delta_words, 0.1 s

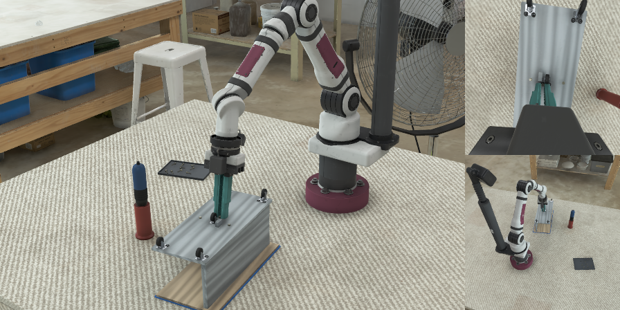R -49 742 1350, -10 98 -17, -88 -1 47, 6. Camera 887, -1 41 91, 100 3 0

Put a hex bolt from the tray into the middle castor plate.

R right 1 down 1 near 1 tipaway 0 close 3
